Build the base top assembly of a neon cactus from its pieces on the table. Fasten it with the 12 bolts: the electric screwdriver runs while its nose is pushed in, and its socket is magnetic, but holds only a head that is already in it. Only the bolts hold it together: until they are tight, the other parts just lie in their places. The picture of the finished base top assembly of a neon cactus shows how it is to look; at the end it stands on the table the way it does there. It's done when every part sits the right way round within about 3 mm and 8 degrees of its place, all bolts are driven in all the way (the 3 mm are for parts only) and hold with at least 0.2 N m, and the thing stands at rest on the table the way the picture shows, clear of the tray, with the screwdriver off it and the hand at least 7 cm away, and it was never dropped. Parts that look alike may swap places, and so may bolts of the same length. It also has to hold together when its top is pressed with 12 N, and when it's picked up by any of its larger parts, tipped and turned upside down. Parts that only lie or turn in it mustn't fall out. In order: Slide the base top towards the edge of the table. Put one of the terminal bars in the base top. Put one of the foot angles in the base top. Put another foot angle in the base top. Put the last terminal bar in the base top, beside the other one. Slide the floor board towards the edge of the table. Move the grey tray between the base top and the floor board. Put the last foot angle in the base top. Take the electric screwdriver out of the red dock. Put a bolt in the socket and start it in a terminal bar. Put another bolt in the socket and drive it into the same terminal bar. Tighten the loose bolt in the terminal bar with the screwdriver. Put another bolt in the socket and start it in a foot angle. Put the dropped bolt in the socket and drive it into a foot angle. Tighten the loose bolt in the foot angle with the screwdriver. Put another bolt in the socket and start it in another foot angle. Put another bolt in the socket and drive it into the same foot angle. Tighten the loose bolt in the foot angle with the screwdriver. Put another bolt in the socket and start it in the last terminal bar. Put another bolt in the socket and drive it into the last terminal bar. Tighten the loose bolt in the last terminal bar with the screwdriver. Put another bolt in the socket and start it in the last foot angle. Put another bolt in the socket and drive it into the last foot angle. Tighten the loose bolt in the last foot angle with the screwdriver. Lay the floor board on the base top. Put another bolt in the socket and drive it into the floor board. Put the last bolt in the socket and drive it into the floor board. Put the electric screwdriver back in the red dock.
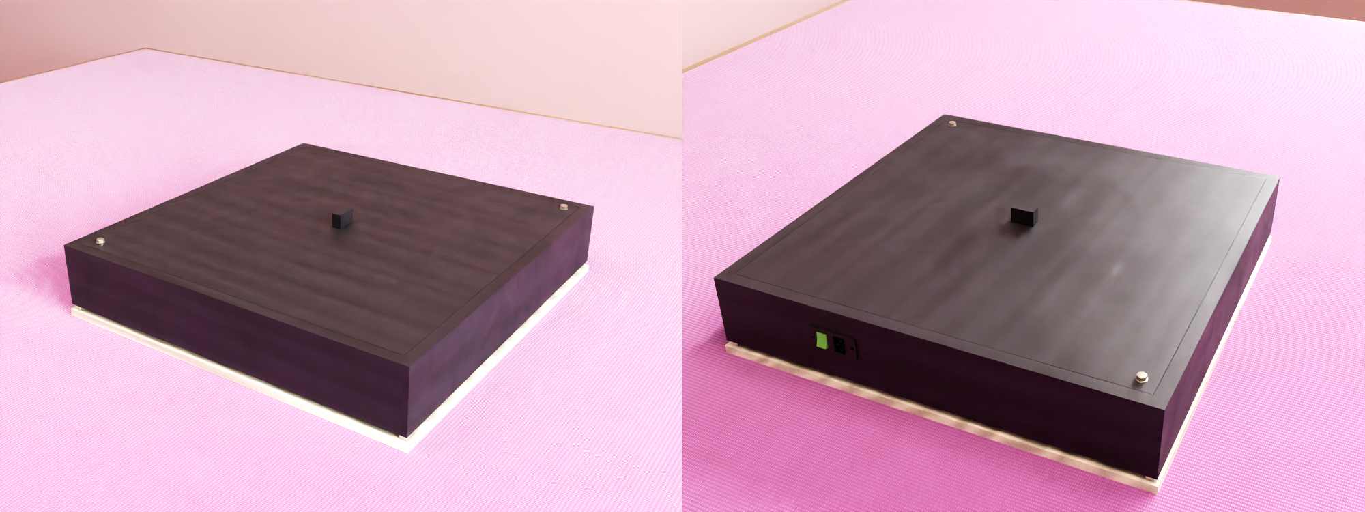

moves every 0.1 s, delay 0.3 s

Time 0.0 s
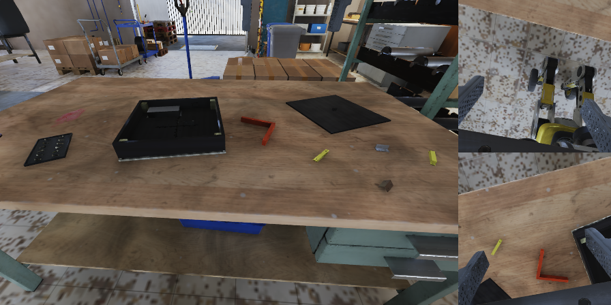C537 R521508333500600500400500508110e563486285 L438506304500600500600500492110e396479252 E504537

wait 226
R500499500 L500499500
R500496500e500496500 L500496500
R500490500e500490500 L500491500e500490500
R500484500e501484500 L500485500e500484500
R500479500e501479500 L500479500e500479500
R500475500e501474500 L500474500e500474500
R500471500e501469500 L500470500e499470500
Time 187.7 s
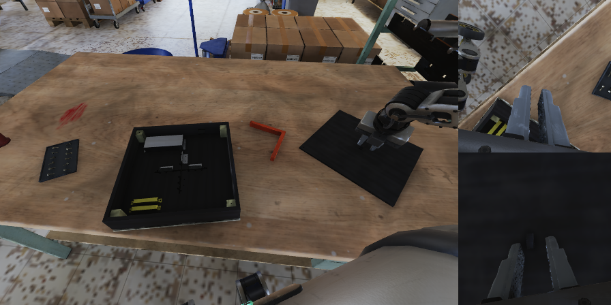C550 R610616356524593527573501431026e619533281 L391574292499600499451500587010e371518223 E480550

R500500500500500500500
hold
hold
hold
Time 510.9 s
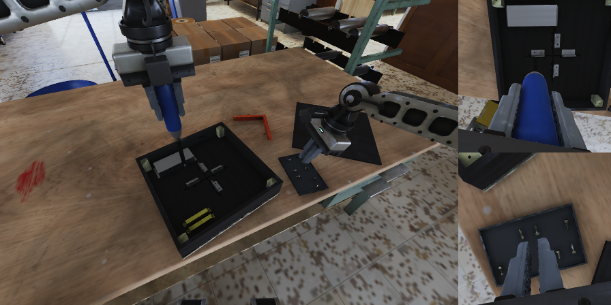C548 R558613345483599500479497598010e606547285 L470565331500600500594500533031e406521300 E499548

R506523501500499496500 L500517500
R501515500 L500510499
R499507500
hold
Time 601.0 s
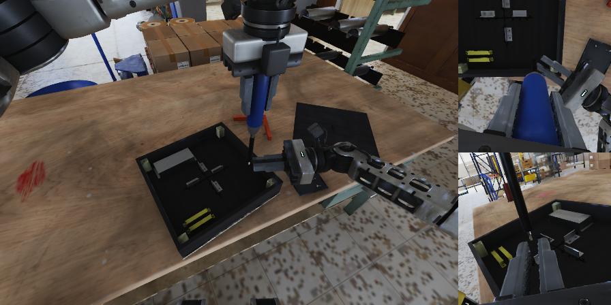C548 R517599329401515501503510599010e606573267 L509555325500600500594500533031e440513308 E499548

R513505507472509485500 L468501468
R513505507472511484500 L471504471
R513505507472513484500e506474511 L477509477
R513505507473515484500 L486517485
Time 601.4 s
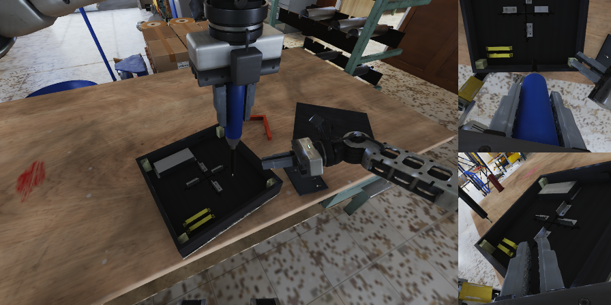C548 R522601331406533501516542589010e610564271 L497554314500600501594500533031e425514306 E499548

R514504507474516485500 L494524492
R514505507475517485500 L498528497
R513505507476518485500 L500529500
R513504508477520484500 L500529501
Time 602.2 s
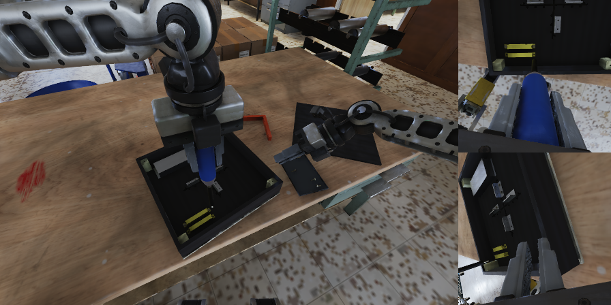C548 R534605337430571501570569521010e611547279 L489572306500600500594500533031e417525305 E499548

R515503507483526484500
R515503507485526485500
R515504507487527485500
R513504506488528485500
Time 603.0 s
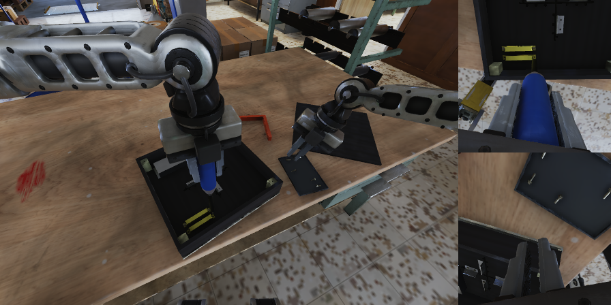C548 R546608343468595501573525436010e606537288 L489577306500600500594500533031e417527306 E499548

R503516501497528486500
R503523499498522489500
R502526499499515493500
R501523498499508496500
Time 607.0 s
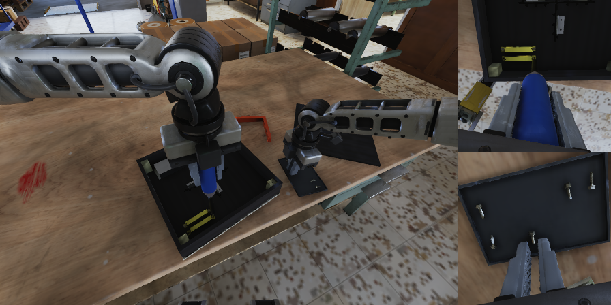C548 R549627343500600500525500403010e595542296 L489581306500600500594500533031e417529306 E499548

R501503500 L500503500
L500502500
R500501500
hold
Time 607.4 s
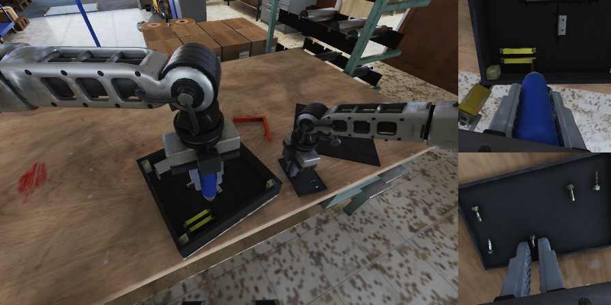C548 R549629343500600500525500403010e595543296 L488585306500600500594500533031e416531306 E499548

R500501500500500500497
R500501500500500500504
hold
hold
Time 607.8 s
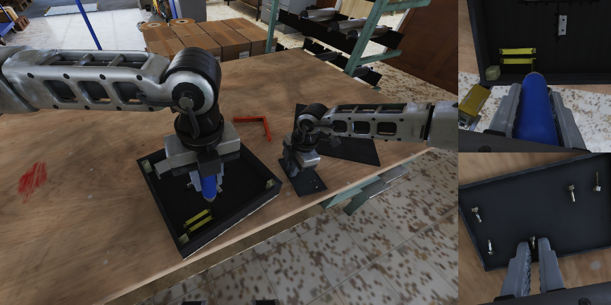C548 R549629343500600500525500403010e594543296 L488585306500600500594500533031e416531306 E499548

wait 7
L500501500
L500503500
L500505500
L500505500
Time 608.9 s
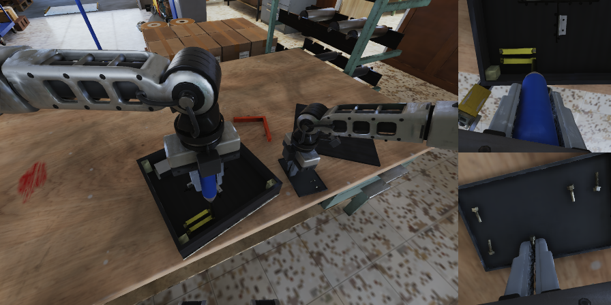C548 R549629343500600500525500403004e594543297 L488585306500600500594500533031e416531306 E499548

L500506500
hold
hold
hold
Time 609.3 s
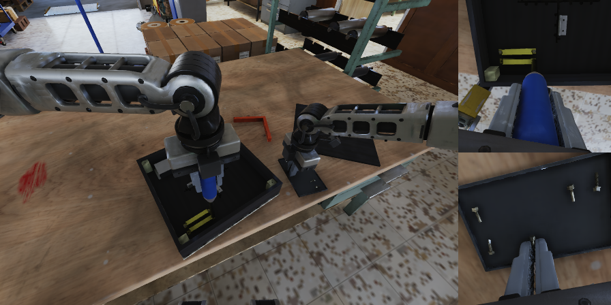C548 R549629344500600500525500403004e594543297 L488587306500600500594500533031e416532306 E499548

hold
hold
R502501500 L500505500
R503501501
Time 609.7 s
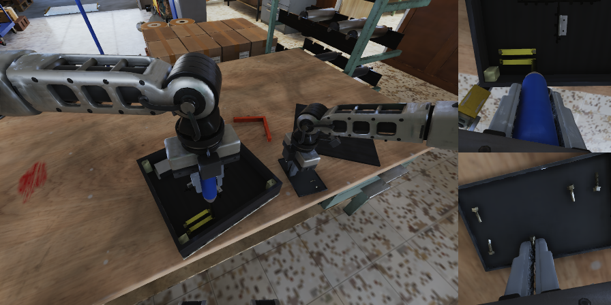C548 R549629344500600500525500403004e594543297 L488587306500600500594500533031e416532306 E499548

R504502501
hold
hold
R503502501500500500495
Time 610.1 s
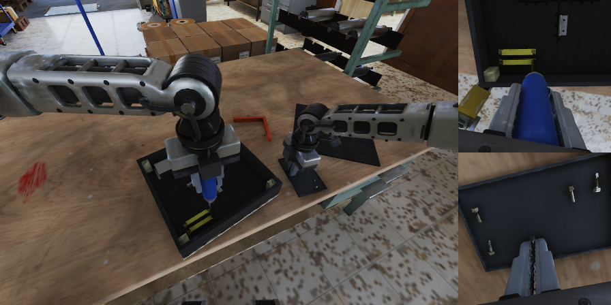C548 R550629344500600500525500403004e595543296 L488587306500600500594500533031e417532306 E499548

L500505500
hold
R502502500500500499500
hold
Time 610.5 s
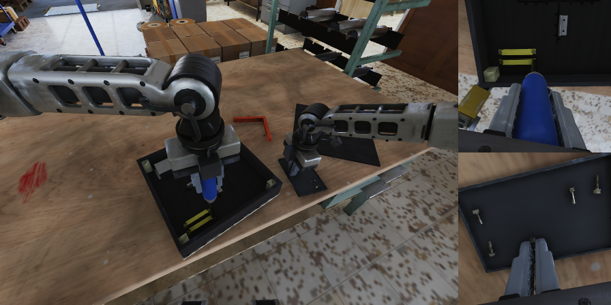C548 R550629344499600500525500403004e595543296 L488587306500600500594500533031e417532306 E499548

hold
hold
L500505500
hold
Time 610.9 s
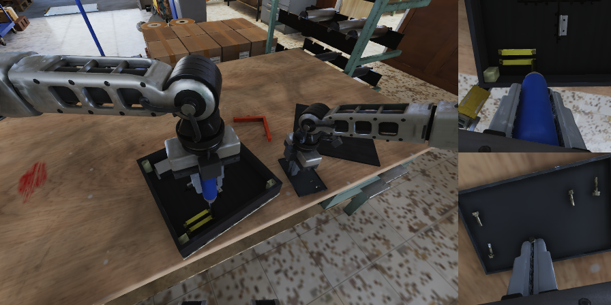C548 R550629344500600500525500403001e595543296 L488587306500600500594500533031e416532306 E499548

hold
hold
hold
hold
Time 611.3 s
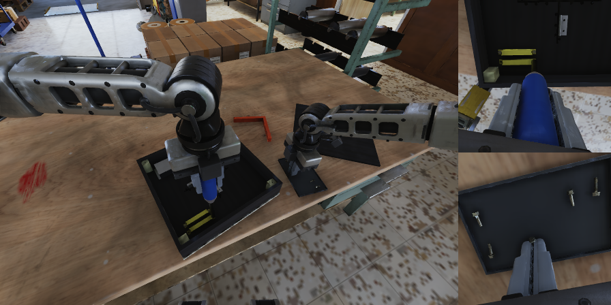C548 R550629344500600500525500403001e595543296 L488588306500600500594500533031e417532306 E499548

R500500501
R500494501500499501500 L500501500
R500486501501496502500 L499495500
R499479500501489505500 L499484500
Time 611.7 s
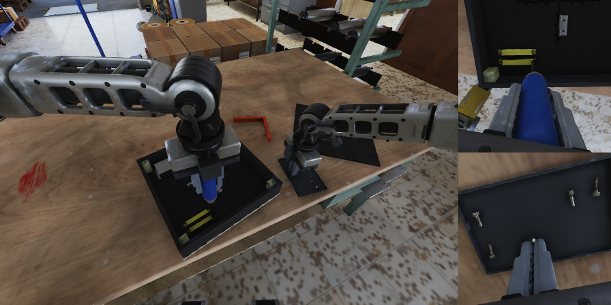C548 R550629344500600500525500403002e595543296 L488588306500600500594500533031e417532306 E499548

R498477500501482509500 L499471501
R497478501502476513500 L500457501
R497481500504472515500 L501452501
R496483500506471515500 L500451502
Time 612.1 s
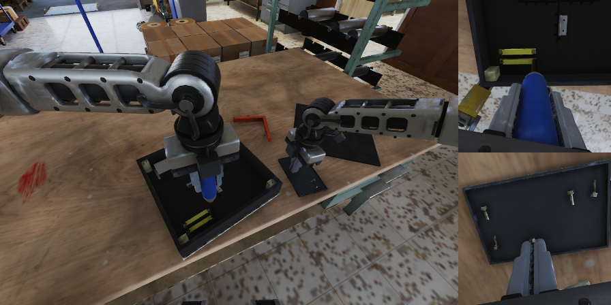C548 R550622344492600501539504408002e599540293 L488581306500600500594500533031e416529305 E499548

R495485499507471515500 L502455504
R491487498509471515500 L510465510e513478501
R488490496510472515500 L519476518e521477502
R485493494512473515500 L527488528
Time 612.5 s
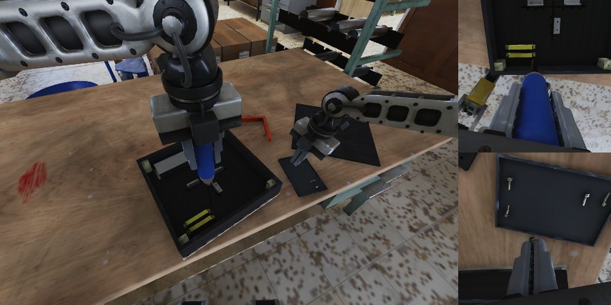C548 R549615344473596501567520428002e606540288 L488563307500600500594500533031e417519305 E499548

R483496492514473515500 L532496534
R482496492515474515500 L533500534
R482495492516475515500 L530501531
R483495492518476516500 L523500524
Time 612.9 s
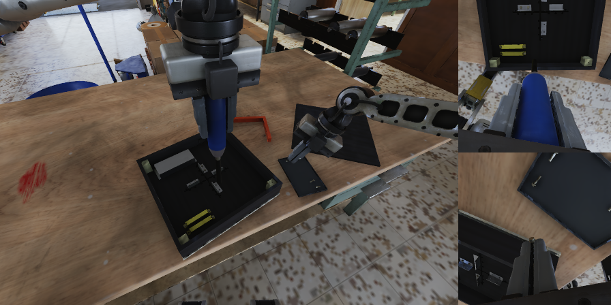C548 R543611342453588501582545465002e609544283 L497555316499600499594501533031e429513307 E499548

R483495492520477516500 L514500516
R483496492521478515500 L506500507
R482495492522479515500
R482494492523480515500
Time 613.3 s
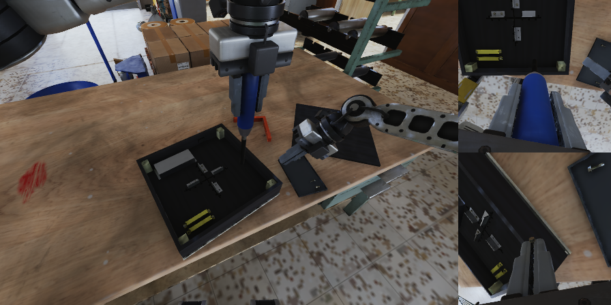C548 R536609339434575501575566508002e611550279 L509555327499600500594501533031e441513308 E499548

R482494493524482515500
R482494493525483515500
R483494493526484516500
R484495493526486516500
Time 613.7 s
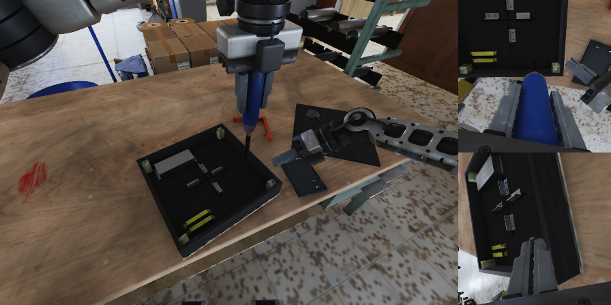C548 R528606335419559501551569551002e610557276 L510555328500600500594500533031e442513308 E499548

R484495492527488515500
R484494492528489515500
R484494492529491515500e491521492
R485494493528493515500
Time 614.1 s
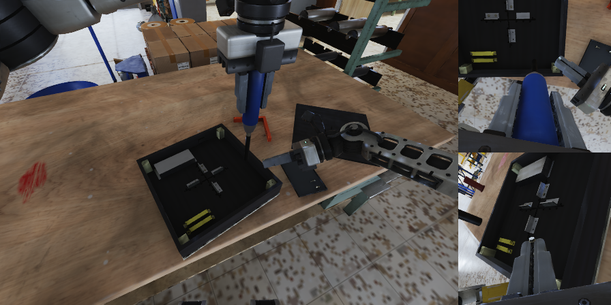C548 R520604332407537501520548586002e608566272 L509555328500600500594500533031e442513308 E499548

R487494494526494514500
R490496494520496510500
R493498496512498506500
R497499498506499503500
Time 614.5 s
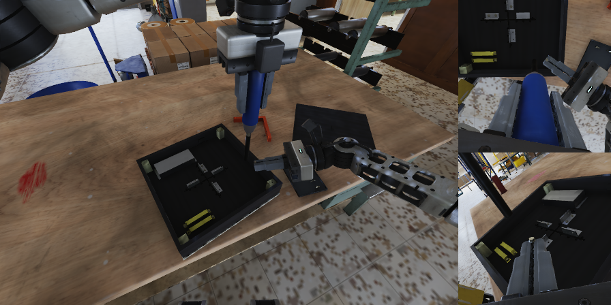C548 R514601330402518501504516599002e604575269 L509555328500600500594500533031e442513308 E499548

hold
hold
hold
hold
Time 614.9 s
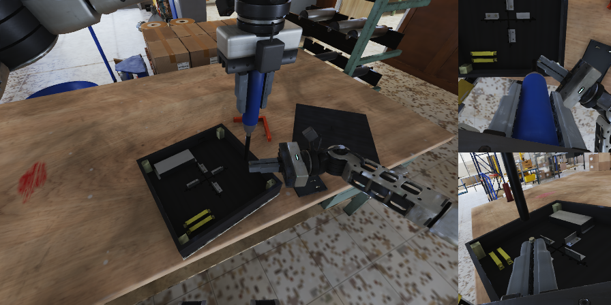C548 R512601328401510500500500600002e602578267 L509555328500600500594500533031e442513308 E499548

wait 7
L501500500
L502502501
L504504501
L507507501
L507508501
L505508501
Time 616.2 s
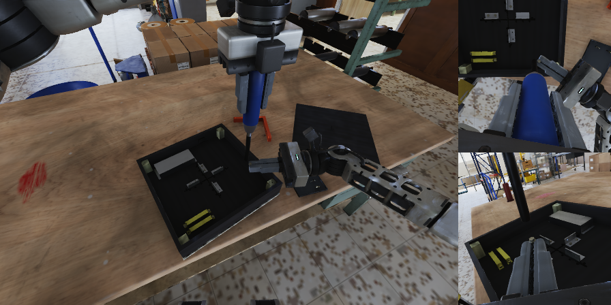C548 R512601328401510500500500600002e602578267 L510556328500600500594500533031e442514308 E499548

R499499500 L502506501
L500505500
L500505500
L500507500
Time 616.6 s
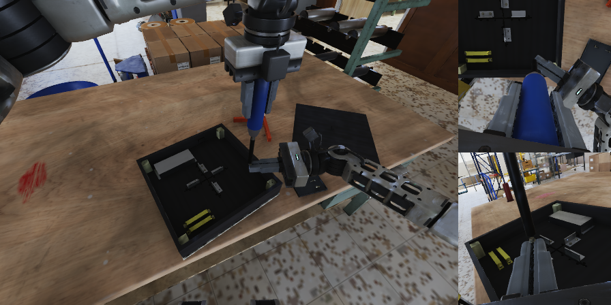C548 R512601328401510500500500600002e602578267 L513560329500600500594500533031e444516308 E499548

R500497500 L500507500
L500506500
hold
L500502500
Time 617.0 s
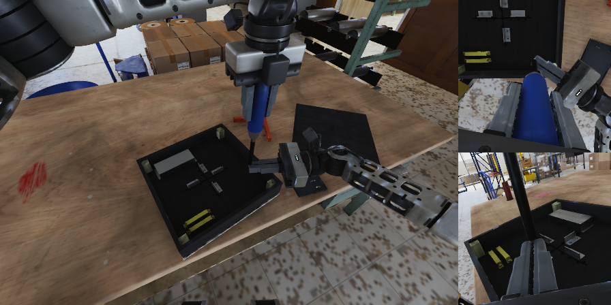C548 R512601328401511501501500600002e602578267 L513561329500600500594500533031e444516309 E499548

L500500500
L501499500
L501499500
hold
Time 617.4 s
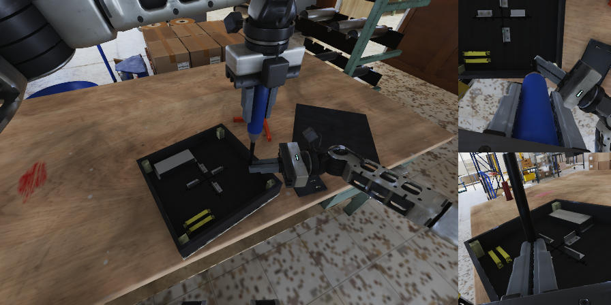C548 R512601328401511501501500600002e602578267 L513561329500600500594500534031e444516309 E499548

L500501500
hold
hold
hold
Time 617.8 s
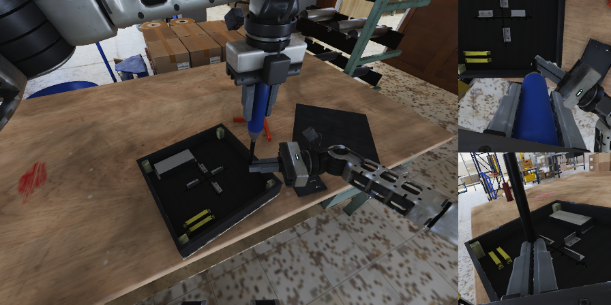C548 R512601328401511501501500600002e602578267 L513560329499600500594501533031e445516309 E499548

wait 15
R500499500500500501514
R500499500500500501508
hold
hold
L500498500
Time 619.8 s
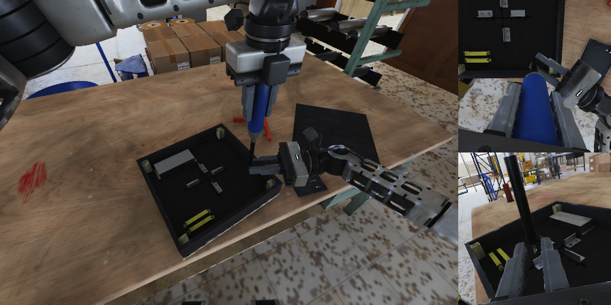C548 R512600328400510500500500600012e602578267 L513561329500600500594500533031e444516309 E499548

R504501499 L500494499
R508501499499500499500 L498489497
R514502500495501496500 L490486491
R517502501489502494500 L481487484
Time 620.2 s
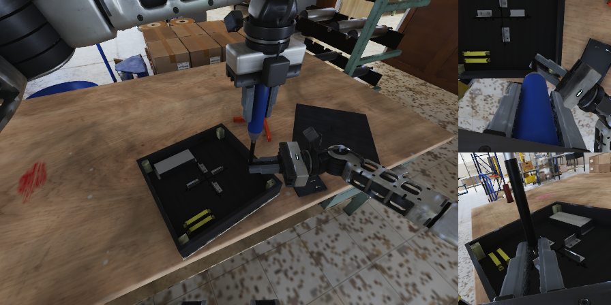C548 R512600328400510500500500600010e602578267 L513560329500600500594500533031e444516309 E499548

R517503502481504490500 L472491476e468493496
R515505502475505486500 L466495470
R515506502473507485500 L463498467
R516507503473509485500 L462500468
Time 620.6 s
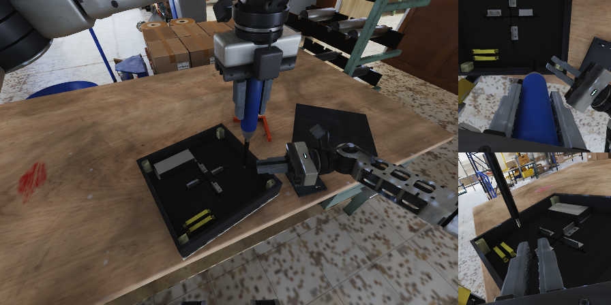C548 R519601328402518501504516599010e607573267 L505556322500600501594500533031e436513308 E499548

R516507502473511484500 L462500468
R516507502473512484500 L462500467
R516507502474513485500 L463502467
R516507502474515485500 L466505470
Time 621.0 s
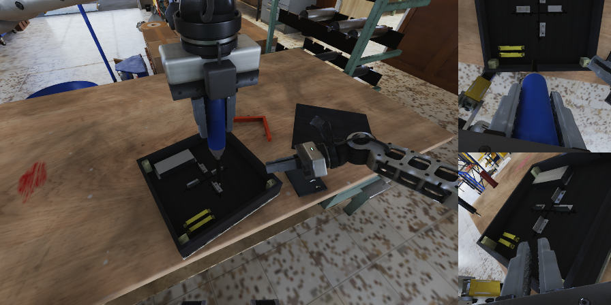C548 R526604329410543502527554580010e612563269 L487556307500600500594500533031e418513304 E499548

R517507502475517484500 L475512478e474505487
R517507503477518484500 L484520487
R517507504478519484500 L493527494
R516506503478520485500 L497531497
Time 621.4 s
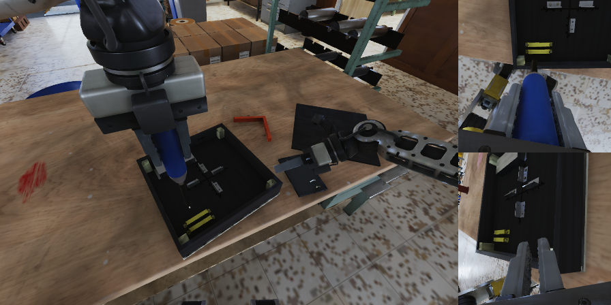C548 R533608330422562501555569547010e614555271 L475560297500600500594500533031e404516298 E499548

R516505503480522485500 L500532499
R517506503481523484500 L501531500
R517506503483524484500 L501523500
R517505503484525485500e498487508 L500514500
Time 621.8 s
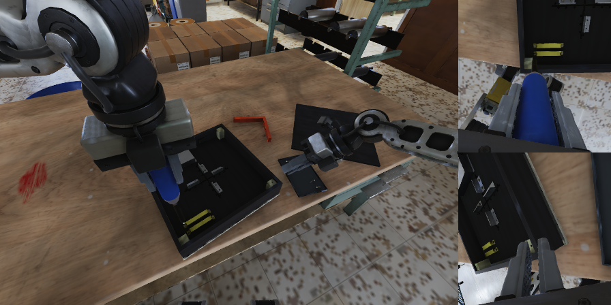C548 R539610331435576501576564511010e615549273 L473572296500600500594500533031e402523298 E499548

R518505503485526485500 L500506500
R518505503487527484500
R518505502489527484500
R517504502490528485500
